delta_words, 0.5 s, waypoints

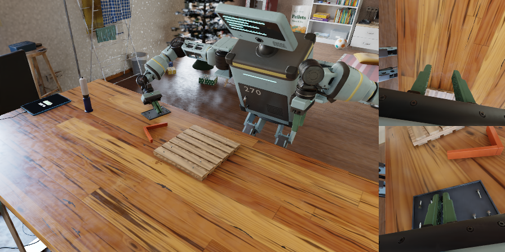R -168 800 1452, 49 57 -66, -80 0 -60, 6. L 403 551 898, 0 100 1, -63 1 -78, 41. Base. Camera 818, 0 53 85, 100 -1 0

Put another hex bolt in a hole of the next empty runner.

R right 11 up 49 near 17 tipaway 0 close 6 L right 0 tipaway 0 B500500500
